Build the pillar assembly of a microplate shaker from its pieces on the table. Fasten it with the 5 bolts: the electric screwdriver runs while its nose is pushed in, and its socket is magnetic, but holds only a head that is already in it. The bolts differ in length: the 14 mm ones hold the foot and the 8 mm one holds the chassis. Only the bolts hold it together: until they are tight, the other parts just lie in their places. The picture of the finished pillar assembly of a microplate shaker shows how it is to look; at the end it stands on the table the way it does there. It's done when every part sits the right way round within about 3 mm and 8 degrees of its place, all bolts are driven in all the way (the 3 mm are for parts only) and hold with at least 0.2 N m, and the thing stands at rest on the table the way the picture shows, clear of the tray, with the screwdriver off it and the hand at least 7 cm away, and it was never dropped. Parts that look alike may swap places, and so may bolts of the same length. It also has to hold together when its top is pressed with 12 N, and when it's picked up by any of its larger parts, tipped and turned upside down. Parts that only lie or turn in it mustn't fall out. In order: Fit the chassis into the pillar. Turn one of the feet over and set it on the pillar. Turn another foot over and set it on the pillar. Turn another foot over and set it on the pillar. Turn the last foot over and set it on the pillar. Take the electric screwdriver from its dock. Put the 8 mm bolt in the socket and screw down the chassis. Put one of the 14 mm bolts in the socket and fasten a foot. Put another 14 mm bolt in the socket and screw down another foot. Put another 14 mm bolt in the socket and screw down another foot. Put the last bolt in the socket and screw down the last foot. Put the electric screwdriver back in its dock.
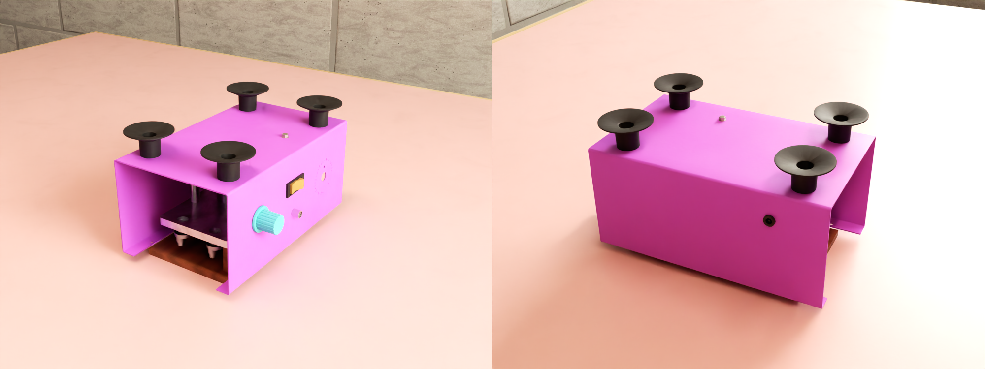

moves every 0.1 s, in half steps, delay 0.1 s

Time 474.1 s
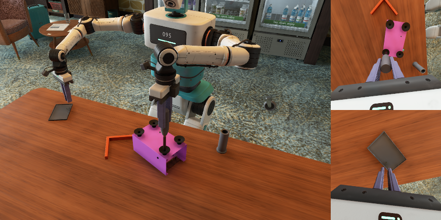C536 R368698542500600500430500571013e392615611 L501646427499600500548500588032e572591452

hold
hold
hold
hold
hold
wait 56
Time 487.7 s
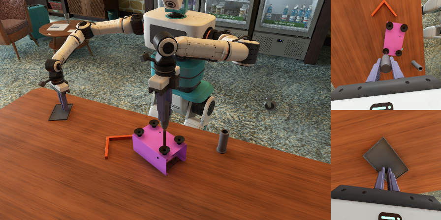C536 R363709536500600500428500570010e391619602 L501638427500600500548500588032e570588453

hold
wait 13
R500498500
R498494499
R492490502
R483488504
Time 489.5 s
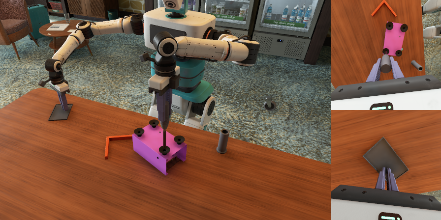C536 R363709536500600500428500570007e391619602 L501638427500600500548500588032e570588453

R475492506 L500498500
R472498506
R480504506
R492508505
R499508502
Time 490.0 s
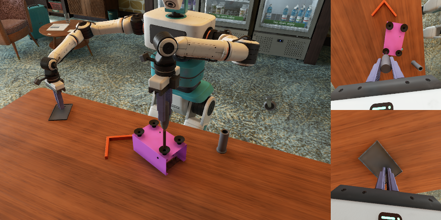C536 R357707538500600500428500570007e391619602 L501638427500600500548500588032e570588453

R498508499500500500506
hold
hold
hold
hold
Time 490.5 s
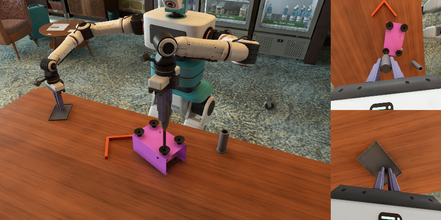C536 R357709537501600500428500570013e391619601 L501638427500600500548500588032e570588453

R501492503
R502482504
R513462513
R525446525
R525452525
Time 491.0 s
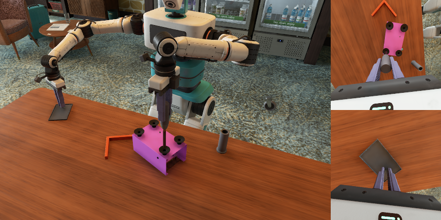C536 R359703539500600500428500570013e391618604 L501638427500600500548500588032e570588453

R519472522
R511488512
hold
hold
hold
